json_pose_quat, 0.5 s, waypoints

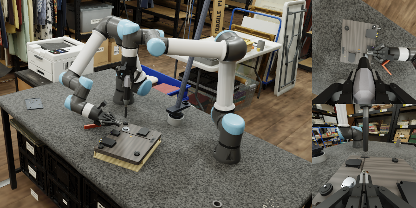R 430 -63 115, -49 84 -25, 86 50 0, 2. L 407 -21 358, 1 1 -100, 50 -87 0, 32. Camera 1482 1122 1032, -67 -59 -44, -69 72 9
{"right": {"position": [0.430, -0.063, 0.115], "rotation": [0.530, -0.396, -0.685, -0.303], "gripper": 0.002}, "left": {"position": [0.407, -0.021, 0.358], "rotation": [0.001, -0.966, -0.257, -0.007], "gripper": 0.032}}

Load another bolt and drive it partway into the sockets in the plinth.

{"right": {"position": [0.422, -0.042, 0.117], "rotation": [0.537, -0.387, -0.679, -0.316], "gripper": 0.000}, "left": {"position": [0.407, -0.020, 0.359], "gripper": 0.022}}
